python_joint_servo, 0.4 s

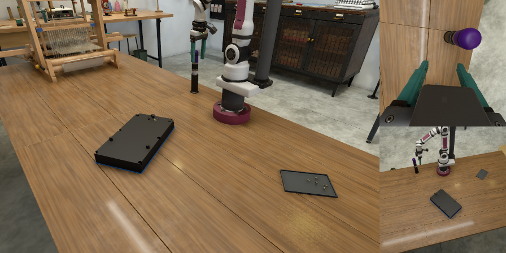R joints 92 -7 134 -19 55 -16, -23 -261 208, -6 -11 -99, -100 -3 6, 56. Camera 803 615 538, -57 -64 -52, -75 66 1
arm.servo_j([1.609, -0.125, 2.333, -0.332, 0.962, -0.280])
arm.gripper.move(0.056)

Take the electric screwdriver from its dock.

arm.servo_j([1.747, 0.013, 2.306, -0.202, 0.710, -0.138])
